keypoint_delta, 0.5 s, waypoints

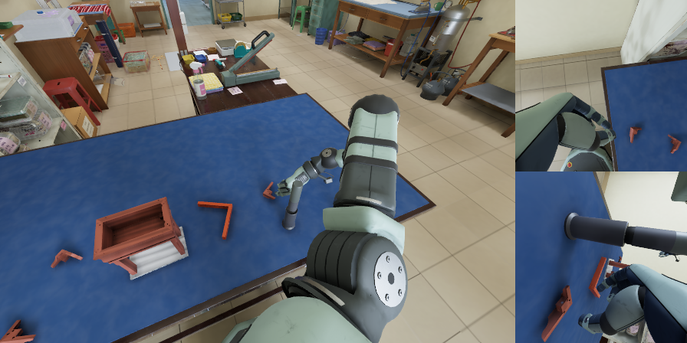R 87 601 459, -59 71 38, -55 -1 -84, 26, tips 12 12 105, 13 66 105, 5 37 62, -8 34 55. L -698 307 -135, 20 63 75, 43 -75 51, 0, tips 13 -32 104, 14 -47 105, 5 -37 62, -8 -34 56. Base. Head -47 48. Camera 1441, 0 74 67, 100 0 0

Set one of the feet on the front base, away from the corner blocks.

R498526497499498501500499501t500500500i500500500m500500500r500500500 L500500500502497501498503497t500500499i500500500m500500500r500500500 B500500500 E501500
